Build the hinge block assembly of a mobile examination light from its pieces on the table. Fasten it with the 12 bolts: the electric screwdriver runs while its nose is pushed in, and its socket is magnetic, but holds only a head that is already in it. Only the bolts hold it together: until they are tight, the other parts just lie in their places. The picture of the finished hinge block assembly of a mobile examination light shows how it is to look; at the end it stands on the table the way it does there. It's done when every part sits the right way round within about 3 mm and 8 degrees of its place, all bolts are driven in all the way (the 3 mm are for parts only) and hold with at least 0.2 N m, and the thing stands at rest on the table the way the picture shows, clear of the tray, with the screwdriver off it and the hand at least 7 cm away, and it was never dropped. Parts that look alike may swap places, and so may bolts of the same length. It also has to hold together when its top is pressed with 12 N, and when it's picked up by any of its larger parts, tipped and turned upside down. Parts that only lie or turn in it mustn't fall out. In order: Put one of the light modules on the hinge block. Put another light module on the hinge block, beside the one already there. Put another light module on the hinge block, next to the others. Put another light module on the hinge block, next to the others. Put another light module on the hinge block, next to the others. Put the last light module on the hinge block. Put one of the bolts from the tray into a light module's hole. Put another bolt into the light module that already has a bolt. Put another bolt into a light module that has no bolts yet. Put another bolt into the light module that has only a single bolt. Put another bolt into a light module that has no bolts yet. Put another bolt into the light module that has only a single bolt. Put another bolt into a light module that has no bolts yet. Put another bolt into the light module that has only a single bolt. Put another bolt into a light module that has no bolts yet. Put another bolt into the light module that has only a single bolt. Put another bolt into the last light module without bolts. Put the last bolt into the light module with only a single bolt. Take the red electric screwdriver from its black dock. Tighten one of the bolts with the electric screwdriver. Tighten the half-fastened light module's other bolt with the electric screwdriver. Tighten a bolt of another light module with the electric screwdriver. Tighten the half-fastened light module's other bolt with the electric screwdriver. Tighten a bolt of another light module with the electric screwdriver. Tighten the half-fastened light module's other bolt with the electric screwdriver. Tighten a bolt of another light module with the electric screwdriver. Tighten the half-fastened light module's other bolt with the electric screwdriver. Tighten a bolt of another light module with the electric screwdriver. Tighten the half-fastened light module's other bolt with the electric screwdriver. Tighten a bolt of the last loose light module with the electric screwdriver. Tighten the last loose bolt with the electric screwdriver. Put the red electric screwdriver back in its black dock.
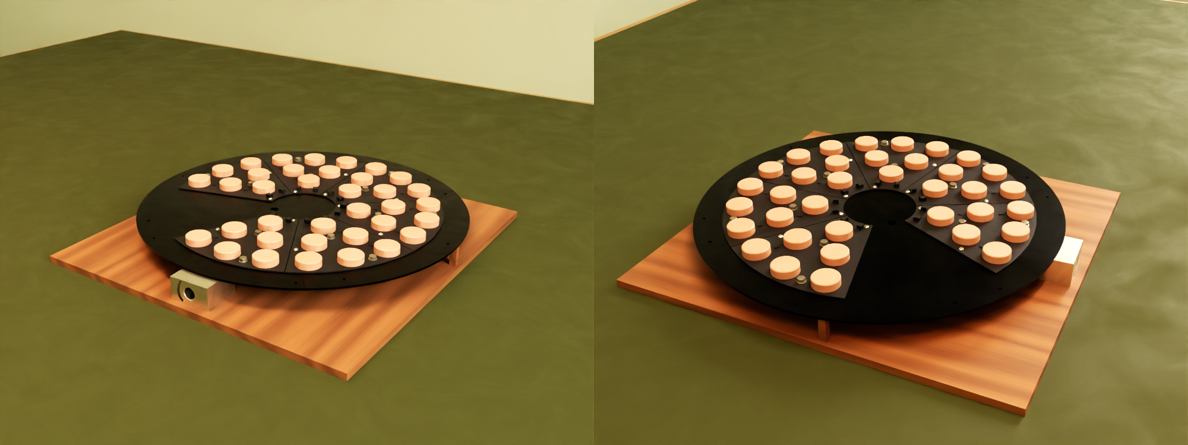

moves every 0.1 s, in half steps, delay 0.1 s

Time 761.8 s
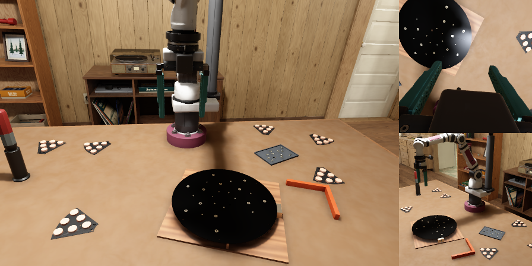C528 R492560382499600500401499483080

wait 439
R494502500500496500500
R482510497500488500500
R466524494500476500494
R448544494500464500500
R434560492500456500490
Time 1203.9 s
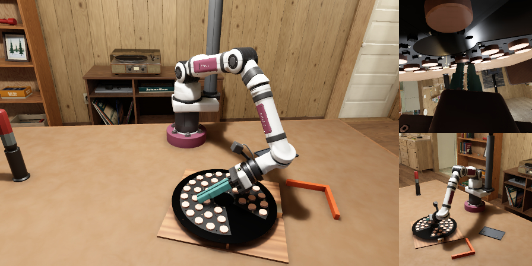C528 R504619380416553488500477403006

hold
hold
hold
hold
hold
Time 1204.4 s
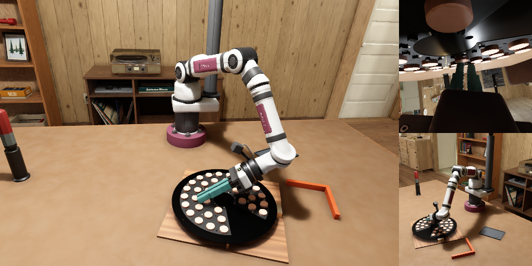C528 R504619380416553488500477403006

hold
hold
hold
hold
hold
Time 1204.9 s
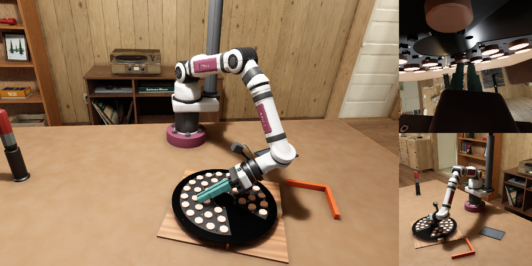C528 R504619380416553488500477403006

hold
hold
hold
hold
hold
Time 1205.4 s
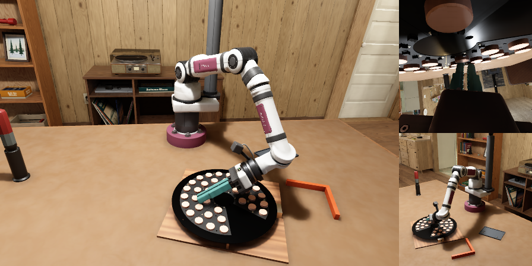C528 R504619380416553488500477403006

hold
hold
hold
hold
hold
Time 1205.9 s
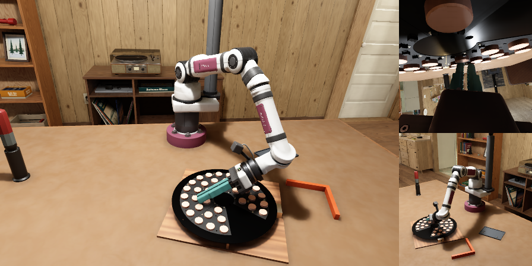C528 R504619380416553488500477403006

hold
R500500500
R500498500
hold
hold
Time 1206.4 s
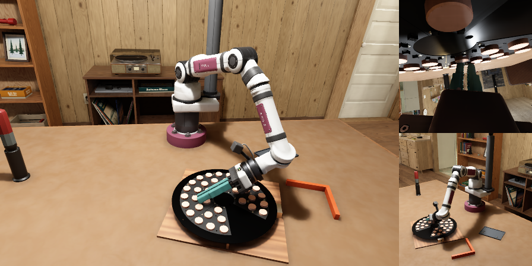C528 R504619380416553488500477403006

R500502500
R500504500
hold
hold
hold
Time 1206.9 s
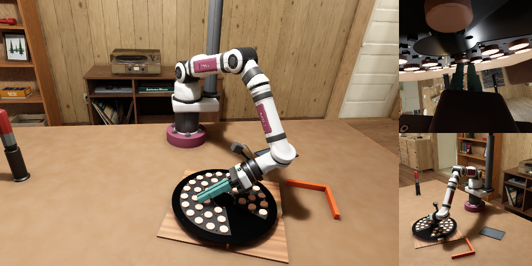C528 R504619380416553488500477403006

hold
hold
hold
hold
hold
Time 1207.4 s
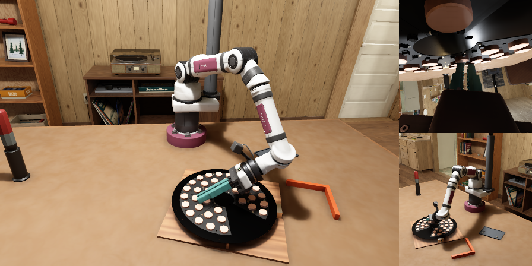C528 R504619380416553488500477403006

hold
hold
hold
hold
hold
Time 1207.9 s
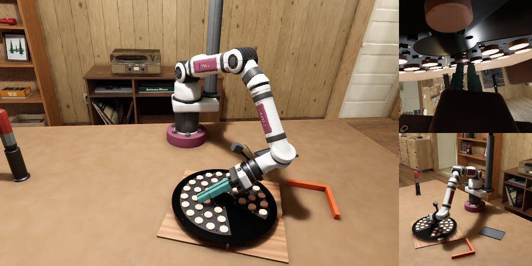C528 R504619380416553488500477403006

hold
hold
hold
hold
hold
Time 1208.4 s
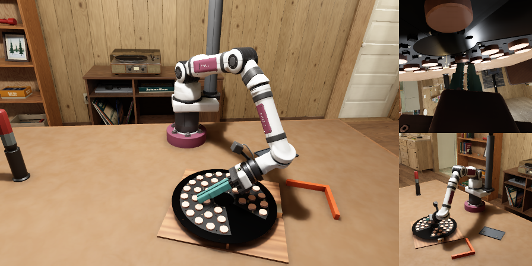C528 R504619380416553488500477403006

hold
hold
hold
hold
hold
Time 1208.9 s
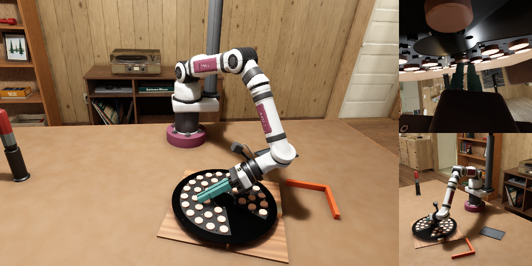C528 R504619380416553488500477403006

hold
hold
R502500501
R502498501
hold
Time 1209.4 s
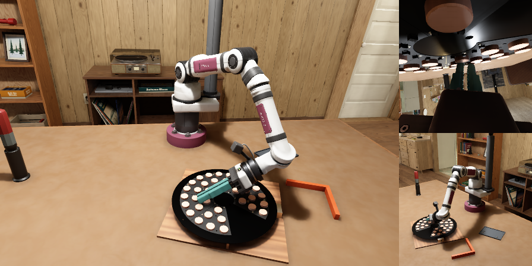C528 R504619380416553488500477403006

R499502502
hold
R500502500
hold
hold
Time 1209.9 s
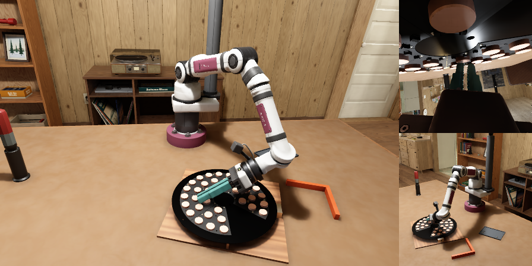C528 R504620380416553488500477403006

hold
hold
hold
hold
hold
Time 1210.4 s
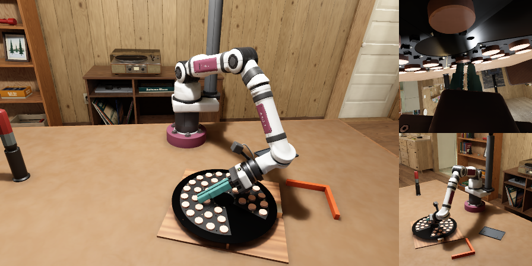C528 R504620380416553488500477403006

R500502500500500500514
R500502500500500500504
hold
hold
hold
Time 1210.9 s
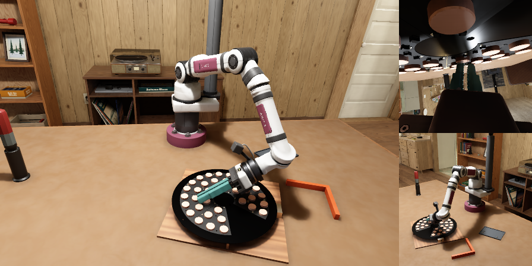C528 R504620380416553488500477403006

hold
hold
hold
hold
hold
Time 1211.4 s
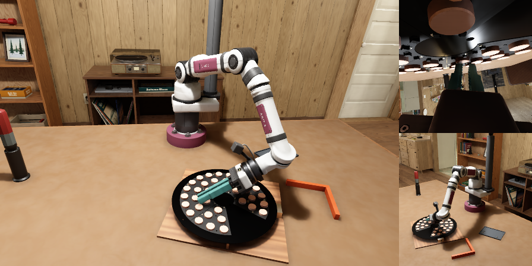C528 R504620380416553488500477403010

hold
R500500500
hold
hold
hold
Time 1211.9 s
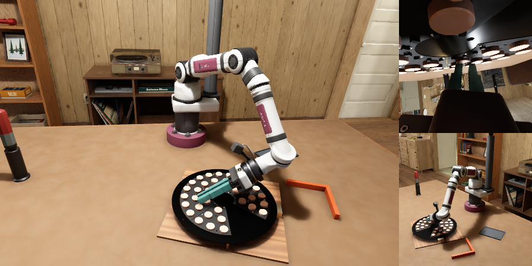C528 R504620380416553488500477403010

hold
hold
hold
hold
hold
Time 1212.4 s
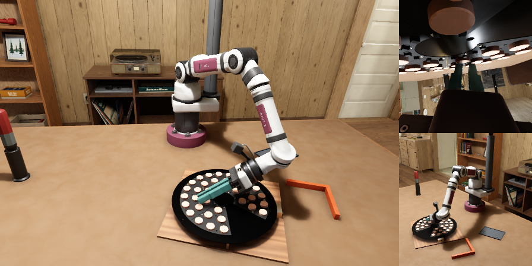C528 R504620380416553488500477403010

hold
hold
hold
hold
hold
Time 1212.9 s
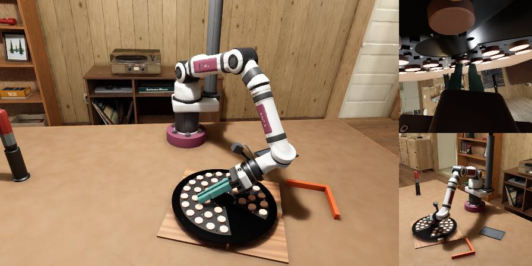C528 R504620380416553488500477403010

hold
hold
hold
hold
hold
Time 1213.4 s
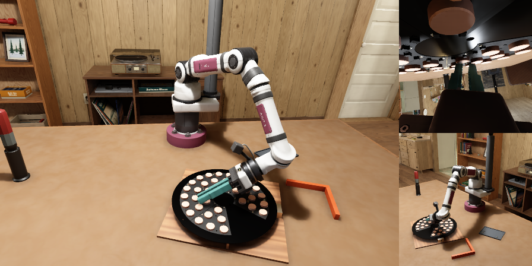C528 R504620380416553488500477403010

hold
hold
hold
hold
hold
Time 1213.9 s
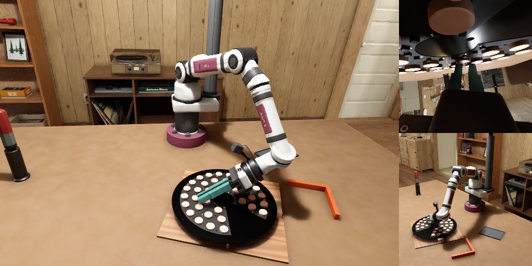C528 R504620380416553488500477403010

hold
hold
hold
hold
hold
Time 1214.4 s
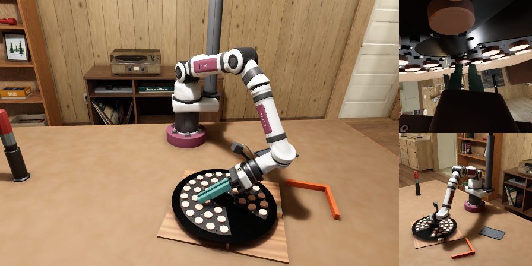C528 R504620380416553488500477403010

hold
hold
hold
hold
hold
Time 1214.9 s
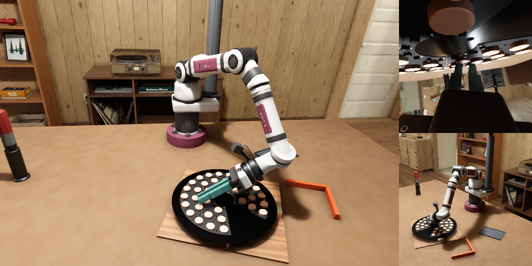C528 R504620380416553488500477403010

hold
hold
hold
hold
hold
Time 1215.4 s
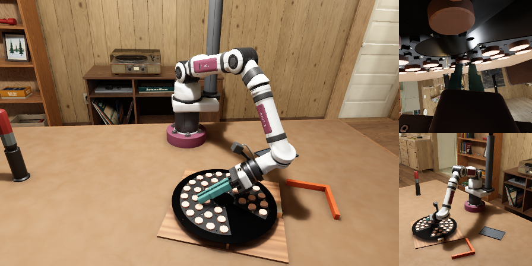C528 R504620380416553488500477403010

hold
hold
hold
hold
hold
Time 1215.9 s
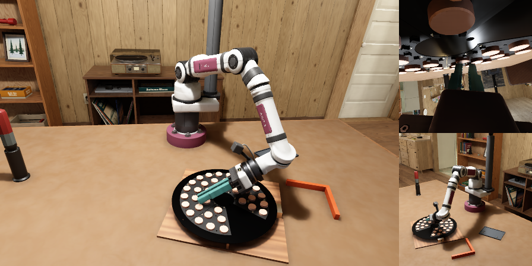C528 R504620380416553488500477403010

hold
hold
hold
hold
hold
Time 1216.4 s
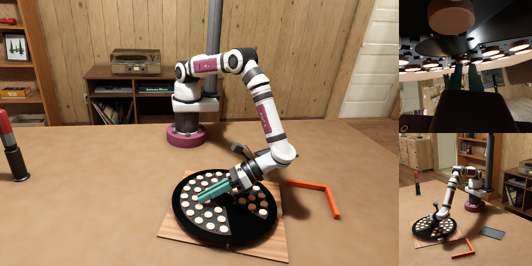C528 R504620380416553488500477403010

hold
hold
hold
hold
hold
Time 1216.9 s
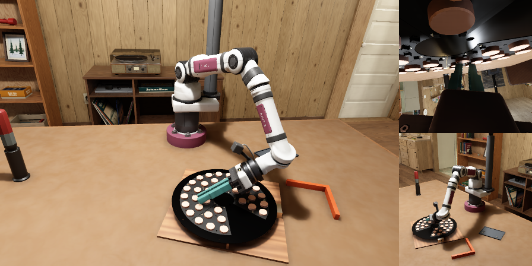C528 R504620380416553488500477403010

hold
hold
hold
hold
hold
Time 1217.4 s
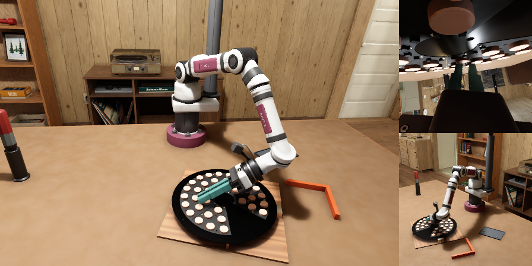C528 R504620380416553488500477403010

hold
hold
hold
hold
hold
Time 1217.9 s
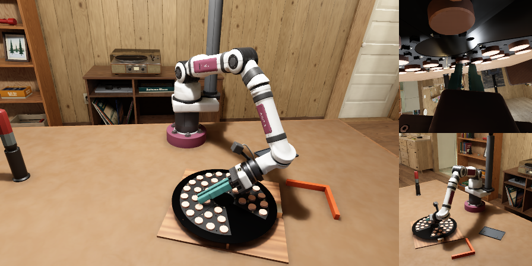C528 R504620380416553488500477403010

hold
hold
hold
hold
hold
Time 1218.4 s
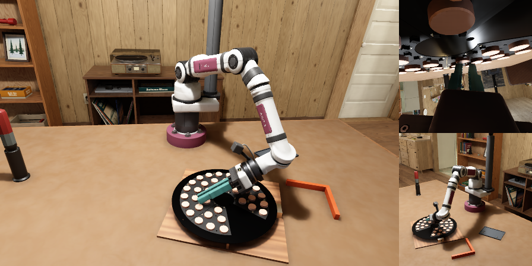C528 R504620380416553488500477403010

hold
hold
hold
hold
hold
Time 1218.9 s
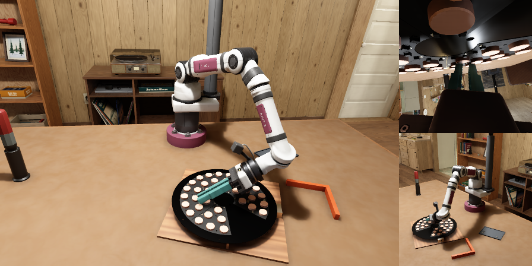C528 R504620380416553488500477403010

hold
hold
hold
hold
hold
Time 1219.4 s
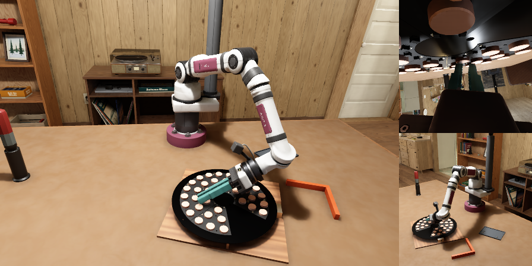C528 R504620380416553488500477403010

hold
hold
hold
hold
hold
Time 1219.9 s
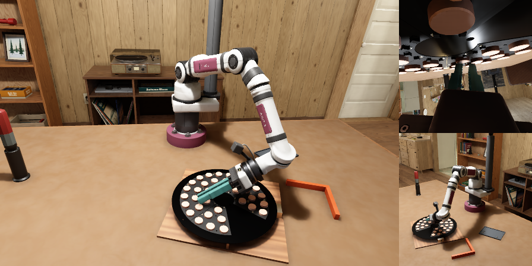C528 R504620380416553488500477403010

hold
hold
hold
hold
hold
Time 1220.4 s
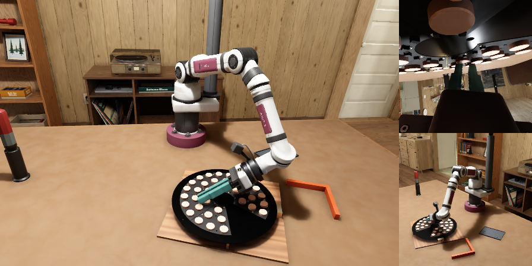C528 R504620380416553488500477403010

hold
hold
hold
hold
hold
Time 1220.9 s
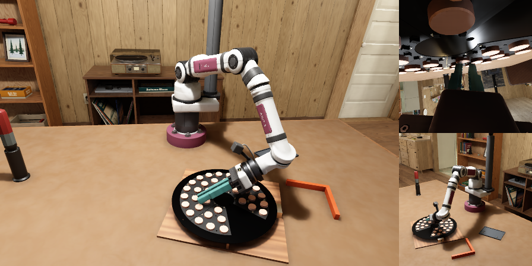C528 R504620380416553488500477403010

hold
hold
hold
hold
hold
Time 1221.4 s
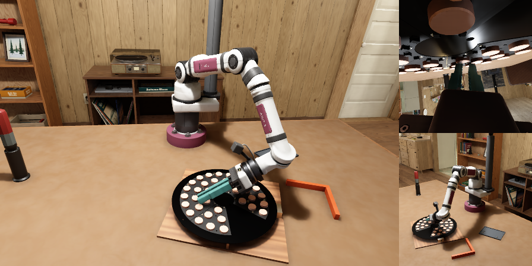C528 R504620380416553488500477403010

hold
hold
hold
hold
hold
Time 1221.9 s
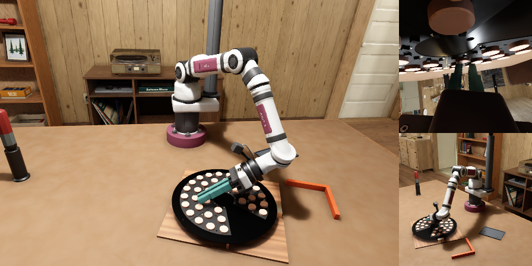C528 R504620380416553488500477403010

hold
hold
hold
hold
hold
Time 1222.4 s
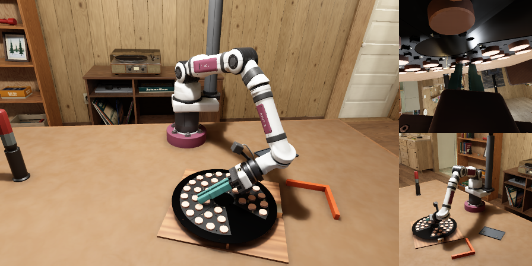C528 R504620380416553488500477403010

hold
hold
hold
hold
hold
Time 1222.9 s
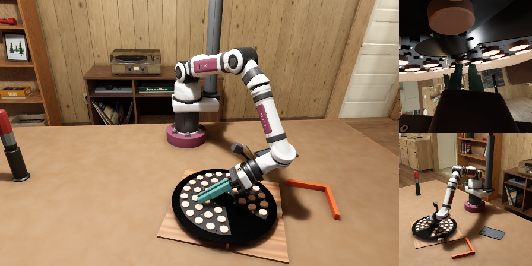C528 R504620380416553488500477403010

hold
hold
hold
hold
hold
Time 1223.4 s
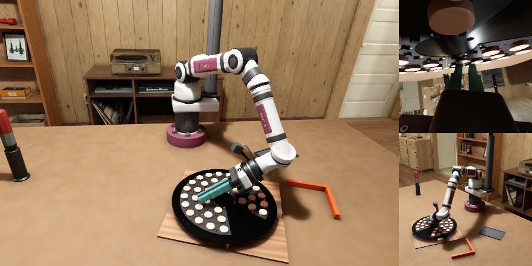C528 R504620380416553488500477403010

hold
hold
hold
hold
hold
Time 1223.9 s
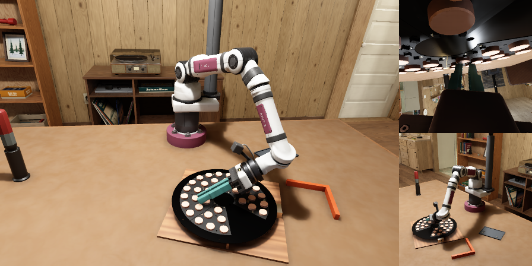C528 R504620380416553488500477403010

hold
hold
hold
hold
hold
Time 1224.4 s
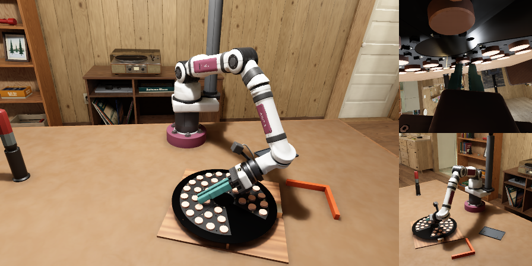C528 R504620380416553488500477403010

hold
R502488501
R504470502498500499500
R518466514497502492500
R543474533492504484504
